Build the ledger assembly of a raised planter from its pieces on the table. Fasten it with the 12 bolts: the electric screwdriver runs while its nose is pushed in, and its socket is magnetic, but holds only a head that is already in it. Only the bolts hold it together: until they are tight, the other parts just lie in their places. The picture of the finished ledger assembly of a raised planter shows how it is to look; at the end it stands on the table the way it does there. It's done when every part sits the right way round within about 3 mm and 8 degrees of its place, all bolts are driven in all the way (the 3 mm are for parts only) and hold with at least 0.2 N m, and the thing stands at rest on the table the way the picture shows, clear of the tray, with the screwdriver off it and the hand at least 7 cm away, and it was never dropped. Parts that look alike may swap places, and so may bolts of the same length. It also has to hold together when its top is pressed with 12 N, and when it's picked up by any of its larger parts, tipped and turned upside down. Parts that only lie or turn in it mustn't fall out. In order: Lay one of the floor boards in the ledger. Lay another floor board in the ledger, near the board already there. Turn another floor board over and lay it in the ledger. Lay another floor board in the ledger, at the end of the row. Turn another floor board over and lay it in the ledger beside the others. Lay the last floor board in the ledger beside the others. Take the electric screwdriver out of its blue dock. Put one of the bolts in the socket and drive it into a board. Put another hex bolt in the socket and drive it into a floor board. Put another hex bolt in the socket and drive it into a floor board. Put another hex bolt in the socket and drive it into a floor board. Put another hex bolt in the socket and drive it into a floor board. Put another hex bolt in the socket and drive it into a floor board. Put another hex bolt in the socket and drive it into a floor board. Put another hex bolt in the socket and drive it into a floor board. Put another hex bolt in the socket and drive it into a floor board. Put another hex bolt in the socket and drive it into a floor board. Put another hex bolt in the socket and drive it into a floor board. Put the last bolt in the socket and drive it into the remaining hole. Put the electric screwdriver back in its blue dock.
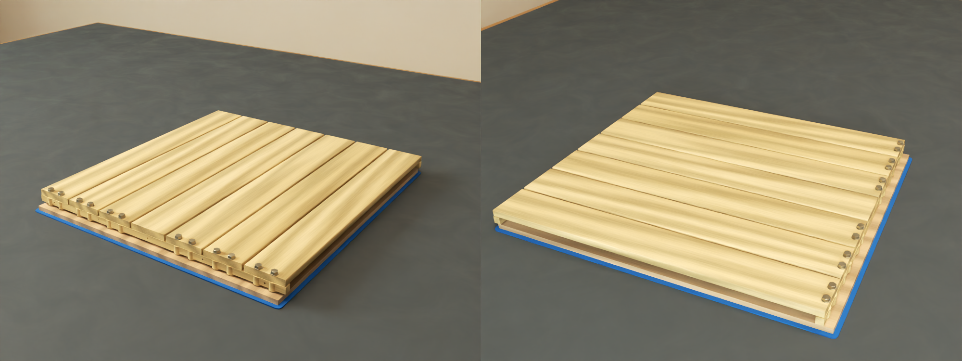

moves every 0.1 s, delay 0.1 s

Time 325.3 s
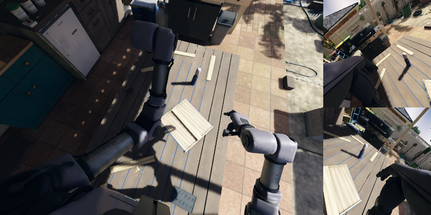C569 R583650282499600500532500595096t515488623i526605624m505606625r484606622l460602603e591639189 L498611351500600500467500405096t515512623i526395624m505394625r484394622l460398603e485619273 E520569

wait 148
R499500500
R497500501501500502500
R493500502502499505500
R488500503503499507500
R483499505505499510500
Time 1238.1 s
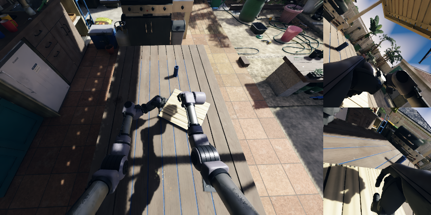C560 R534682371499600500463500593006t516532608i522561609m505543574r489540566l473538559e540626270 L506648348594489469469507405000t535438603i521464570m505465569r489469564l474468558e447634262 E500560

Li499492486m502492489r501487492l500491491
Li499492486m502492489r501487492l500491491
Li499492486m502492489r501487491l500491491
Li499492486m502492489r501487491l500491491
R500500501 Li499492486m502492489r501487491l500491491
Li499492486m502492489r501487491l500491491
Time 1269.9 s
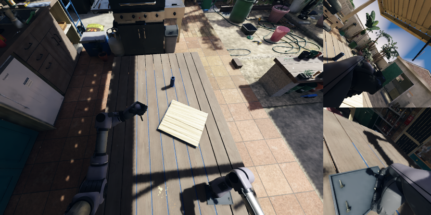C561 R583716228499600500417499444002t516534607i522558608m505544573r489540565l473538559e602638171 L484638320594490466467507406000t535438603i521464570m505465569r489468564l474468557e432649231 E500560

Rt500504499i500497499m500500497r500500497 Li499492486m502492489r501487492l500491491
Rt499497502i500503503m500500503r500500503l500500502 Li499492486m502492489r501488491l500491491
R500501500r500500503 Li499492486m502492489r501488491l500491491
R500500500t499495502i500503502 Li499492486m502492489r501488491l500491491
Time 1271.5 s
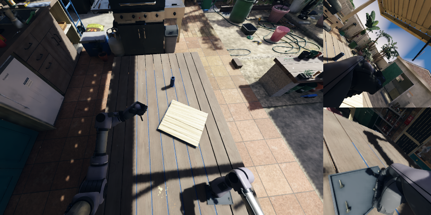C561 R583716228499600500417499444000t516540607i521553607m505544570r489540562l473538556e601639171 L484638320594490466467507406000t535438603i521464570m505465569r489468564l474468557e432649231 E500560

R500502500i500497499m500500497r500500497l500500498 Li499492486m502492489r501487492l500491491
R500502500t501503500m500500497r500501497l500501498 Li499492486m502492489r501488491l500491491
Ri500497499m500500497l500501498 Li499492486m502492489r501488491l500491491
Rm500500497r500501497l500501498 Li499492486m502492489r501488491l500491491
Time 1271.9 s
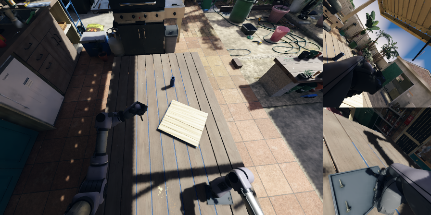C561 R583716228499600500417499444000t516541606i521553608m505544567r488541559l473539554e601639171 L484638320594490466467507406000t535438603i521464570m505465569r489469564l474468557e432649231 E500560

Rm500500497r500501498l500501498 Li499492486m502492489r501487492l500491491
Ri500496498r500501498 Li499492486m502492489r501487492l500491491
Rm500501498r500501499l500501499 Li499492486m502492489r501487492l500491491
Li499492486m502492489r501487492l500491491
Li499492486m502492489r501487492l500491491
Li499492486m502492489r501488491l500491491
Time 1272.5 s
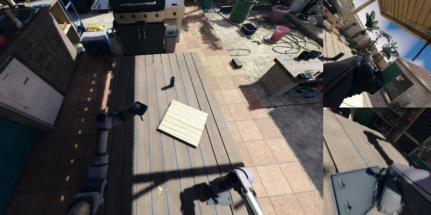C561 R583716228499600500417499444000t516541607i521553608m505545563r488543556l472540551e601639171 L484638320594490466467507406000t535438603i521464570m505465569r489468564l474468557e432649231 E500560

R500501500 Li499492486m502492489r501488491l500491491
R500497500 Li499492486m502492489r501488491l500491491
R499492500 Li499492486m502492490r501487492l500491491
R499490500t501503499i500495497 Li499492486m502492490r501487492l500491491
R500491500t501501500i500497498m500500501r500500501 Li499492486m502492490r501487492l500491491
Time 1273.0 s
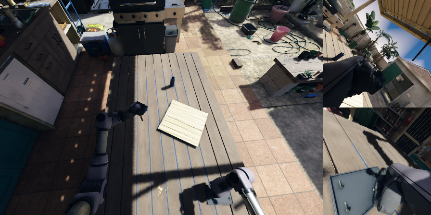C561 R583714228500600500417500444000t516541607i521553608m505545563r488543556l472540551e603638171 L484638320594490466467507406000t535438603i521464570m505465569r489469563l474468557e432649231 E500560

Rm500500502r500500502l500499501 Li499492486m502492489r501487492l500491491
Rm500500503r500499502l500499502 Li499492486m502492489r501488491l500491491
Rr500499502 Li499492486m502492489r501488491l500491491
Li499492486m502492489r501488491l500491491
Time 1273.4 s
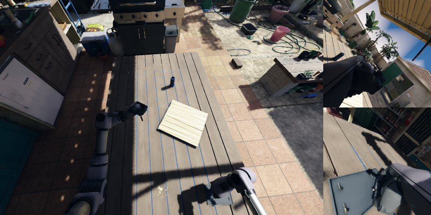C561 R583712228500600500417499444000t516541607i521553608m505545565r488542558l472539552e604636170 L484638320594490466467507406000t535438603i521464570m505465569r489468564l474468557e432649231 E500560

Li499492486m502492489r501487492l500491491
Ri500496498m500499501 Li499492486m502492489r501487492l500491491
Li499492486m502492489r501487492l500491491
Li499492486m502492489r501487492l500491491
Rt500502500 Li499492486m502492489r501488491l500491491
Li499492486m502492489r501488491l500491491
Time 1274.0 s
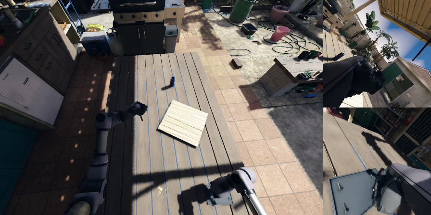C561 R583712228499600500417499444000t516541607i521552609m505544567r488542559l472539553e604636170 L484638320594490466467507406000t535438603i521464570m505465569r489468564l474468557e432649231 E500560

Li499492486m502492489r501488491l500491491
Li499492486m502492489r501487492l500491491
Li499492486m502492489r501487492l500491491
Li499492486m502492489r501487492l500491491
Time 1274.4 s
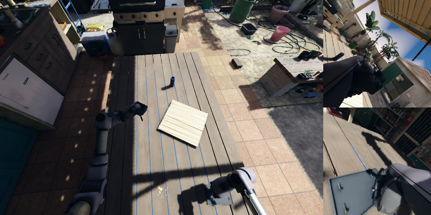C561 R583712228499600500417499444000t516541608i521553609m505544567r488542559l472539553e604636170 L484638320594490466467507406000t535438603i521464570m505465569r489468564l474468557e432649231 E500560

Ri500496497 Li499492486m502492489r501488492l500491491
Li499492486m502492489r501488491l500491491
Li499492486m502492489r501488491l500491491
Li499492486m502492489r501487491l500491491
Li499492486m502492489r501487492l500491491
Li499492486m502492489r501487492l500491491
Li499492486m502492489r501487492l500491491
Li499492486m502492489r501487492l500491491
Li499492486m502492489r501488491l500491491
Li499492486m502492489r501488491l500491491
Li499492486m502492489r501488491l500491491
Li499492486m502492489r501487492l500491491
Li499492486m502492489r501487492l500491491
Li499492486m502492489r501487492l500491491
Li499492486m502492489r501488492l500491491
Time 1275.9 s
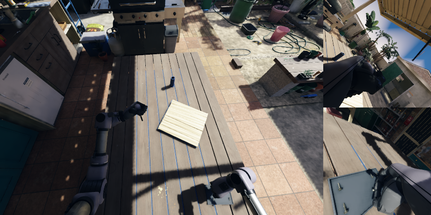C561 R583712228499600500417499444000t516541608i521553609m505544567r488542559l472539553e604636170 L484638320594490466467507406000t535438603i521464570m505465569r489469563l474468557e432649231 E500560

Li499492486m502492489r501488491l500491491
Li499492486m502492489r501488491l500491491
Li499492486m502492489r501487491l500491491
Rt501502500 Li499492486m502492489r501487492l500491491
Li499492486m502492489r501487492l500491491
Li499492486m502492489r501487492l500491491
Li499492486m502492489r501487492l500491491
Li499492486m502492489r501488491l500491491
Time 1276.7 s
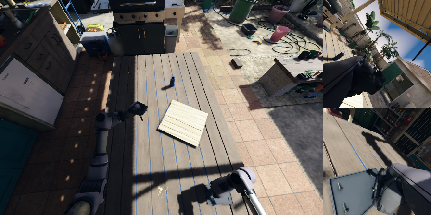C561 R583712228499600500417499444000t516541608i521553609m505544567r488542559l472539553e604636170 L484638320594490466467507406000t535438603i521464570m505465569r489468564l474468557e432649231 E500560

Li499492486m502492489r501488491l500491491
Li499492486m502492489r501488491l500491491
Li499492486m502492489r501487492l500491491
Li499492486m502492489r501487492l500491491
Li499492486m502492489r501487492l500491491
Li499492486m502492489r501488492l500491491
Li499492486m502492489r501488491l500491491
Li499492486m502492489r501488491l500491491
Li499492486m502492489r501487491l500491491
Li499492486m502492489r501487492l500491491
Li499492486m502492489r501487492l500491491
Li499492486m502492489r501487492l500491491
Li499492486m502492489r501487492l500491491
Li499492486m502492489r501488491l500491491
Li499492486m502492489r501488491l500491491
R500499500 Li499492486m502492489r501488491l500491491
R499489501 L504490504498502500500i499492486m502492489r501487492l500491491
R498476503499501500500 L510477510496504500500i499492486m502492489r501487492l500491491
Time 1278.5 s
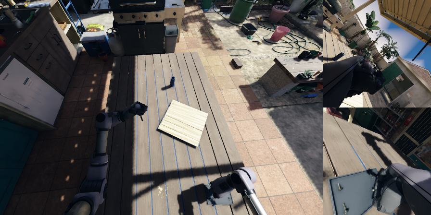C561 R583712228499600500417499444000t516541608i521553609m505544567r488542559l472539553e605636170 L484638320594490466467507406000t535438603i521464570m505465569r489469563l474468557e432649231 E500560

R494468508496505501500 L516466516494506500500i499492486m502492489r501487492l500491491
R488468514492510502500 L518461518493507499500i499492486m502492489r501487492l500491491
R483476518489513503500 L517460519492507499500i499492486m502492489r501488491l500491491
R481484520488514503500 L517458519492507499500i499492486m502492489r501488491l500491491
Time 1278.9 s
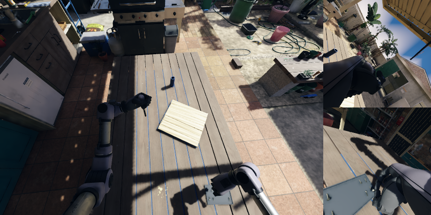C561 R579698232498600492412494453000t516541608i521553609m505544567r488542559l472539553e613631173 L491623326590484459458498409000t535438603i521464570m505465569r489468564l474468557e437646241 E500560

R480490520488514503500 L518457518492507500500i499492486m502492489r501488491l500491491
R481492520488513503500 L518458518492507500500i499492486m502492489r501487492l500491491
R482493520488513504500 L518459517492507499500i499492486m502492489r501487492l500491491
R482492520488513504500 L518460517493507499500i499492486m502492489r501487492l500491491
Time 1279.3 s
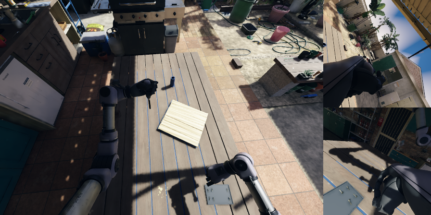C561 R570694240490596475405483474000t516541608i521553609m505544567r488542559l472539553e607639182 L498604334584477451448488416000t535438603i521464570m505465569r489468564l474468557e444637255 E500560

R482492519487513504500 L517464516493506499500i499492486m502492489r501488492l500491491
R482493520488513504500 L514469514494506500500i499492486m502492489r501488491l500491491
R482494520488512503500 L509480509496504500500i499492486m502492489r501488491l500491491
R482493521487512503500 L504491504i499492486m502492489r501488492l500491491
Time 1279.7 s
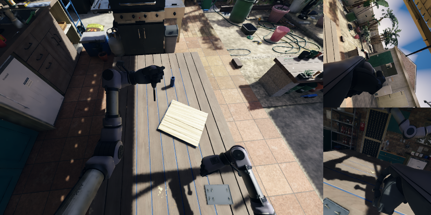C561 R562690248478589460403475497000t516541608i521553609m505544567r488542559l472539553e602644191 L505589340579470446440481423000t535438603i521464570m505465569r489468563l474468557e449625267 E500560

R482493520487512504500 Li499492486m502492489r501487492l500491491
R482493519487512504500 Li499492486m502492489r501487492l500491491
R481493520487511504500 Li499492486m502492489r501488492l500491491
R481493522486511504500 Li499492486m502492489r501488492l500491491
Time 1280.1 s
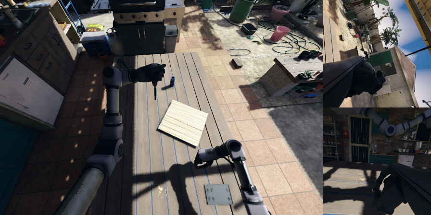C561 R552686258464576446407471522000t516541608i521553609m505544567r488542559l472539553e593649201 L505589341578469446439480423000t535438603i521464570m505465569r489468564l474468557e450624268 E500560

R482493522486511504500 Li499492486m502492489r501488491l500491491
R482493520486510504500 Li499492486m502492489r501488491l500491491
R482494521486510504500 Li499492486m502492489r501488492l500491491
R482495521486510503500 Li499492486m502492489r501487492l500491491
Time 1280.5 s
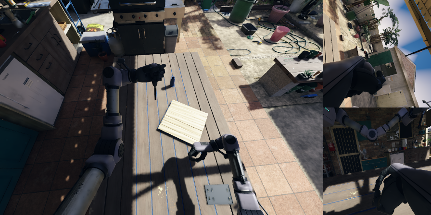C561 R544683265452562438412473540000t516541608i521553609m505544567r488542559l472539553e589651207 L505589341578469446439480423000t535438603i521464570m505465569r489469563l474468557e450624268 E500560

R482494521486510503500 Li499492486m502492489r501487492l500491491
R482493521485509503500 Li499492486m502492489r501488492l500491491
R482493521485509503500 Li499492486m502492489r501488492l500491491
R483494522485509503500 Li499492486m502492489r501488491l500491491
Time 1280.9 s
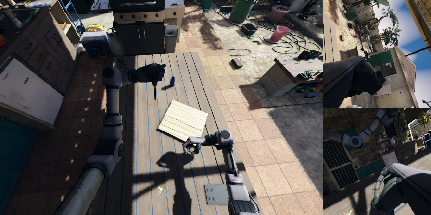C561 R536679275441545433420481557000t516541608i521553609m505544567r488542559l472539553e583652214 L505589341579469446439480423000t535438603i521464570m505465569r489468564l474468557e450624268 E500560

R484495521484508502500 Li499492486m502492489r501488491l500491491
R484495521484508502500 Li499492486m502492489r501488492l500491491
R483495521484508502500 Li499492486m502492489r501487492l500491492
R483495521484508501500 Li499492486m502492489r501487492l500491492
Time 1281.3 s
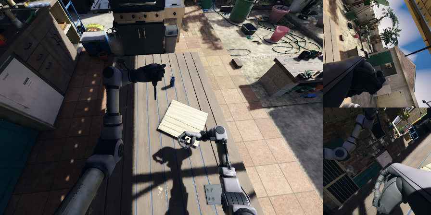C561 R528676284431525432429494570000t516541608i521553609m505544567r488542559l472539553e577652220 L505589341579469446439480423000t535438603i521464570m505465569r489468564l474468557e450624268 E500560

R483495521485507500500 Li499492486m502492489r501488492l500491491
R482495521484507501500 Li499492486m502492489r501488491l500491491
R483496522483507500500 Li499492486m502492489r501488491l500491491
R484496521483507500500 Li499492486m502492489r501488491l500491491
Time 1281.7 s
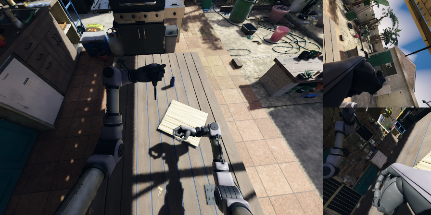C561 R519673295423505436437514576000t516541608i521553609m505544567r488542559l472539553e569652227 L505589341579469446439480423000t535438603i521464570m505465569r489468563l474468558e450624268 E500560

R484495521484507499500 Li499492486m502492489r501488492l500491491
R484496520484507499500 Li499492486m502492489r501488492l500491491
R484495520484507499500 Li499492486m502492489r501488492l500491491
R484495520483506498500 Li499492486m502492489r501488492l500491491
